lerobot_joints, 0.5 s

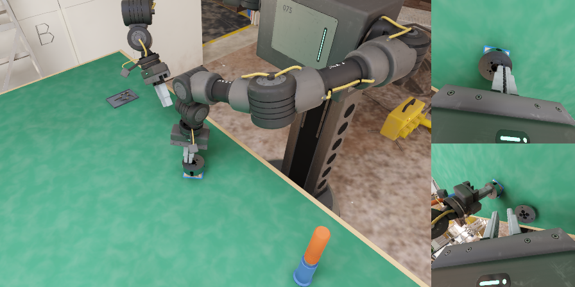R joints 92 53 -93 113 -57 17 -26, 489 -207 179, 0 58 -82, 0 -82 -58, 19. L joints 89 -7 -105 77 -71 -2 40, 517 -56 60, 8 -7 -99, 72 -69 11, 3. Torso joints 693. Base. Camera 885 549 827, -44 -56 -71, -78 62 0
{"right_j1.pos": 91.9, "right_j2.pos": 53.1, "right_j3.pos": -93.5, "right_j4.pos": 112.5, "right_j5.pos": -56.6, "right_j6.pos": 17.1, "right_j7.pos": -25.6, "right_grip.pos": 17, "left_j1.pos": 88.6, "left_j2.pos": -6.9, "left_j3.pos": -104.6, "left_j4.pos": 77.0, "left_j5.pos": -70.8, "left_j6.pos": -2.3, "left_j7.pos": 40.4, "left_grip.pos": 3, "t1.pos": 692.7, "forward.pos": 0.0, "left.pos": 0.0, "turn_left.pos": 0.0}

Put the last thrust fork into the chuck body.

{"right_j1.pos": 91.3, "right_j2.pos": 53.0, "right_j3.pos": -93.7, "right_j4.pos": 112.5, "right_j5.pos": -56.2, "right_j6.pos": 16.6, "right_j7.pos": -25.9, "right_grip.pos": 17, "left_j1.pos": 89.7, "left_j2.pos": -11.0, "left_j3.pos": -109.0, "left_j4.pos": 69.9, "left_j5.pos": -70.9, "left_j6.pos": 5.2, "left_j7.pos": 38.1, "left_grip.pos": 0, "t1.pos": 698.0, "forward.pos": 0.0, "left.pos": 0.0, "turn_left.pos": 0.0}
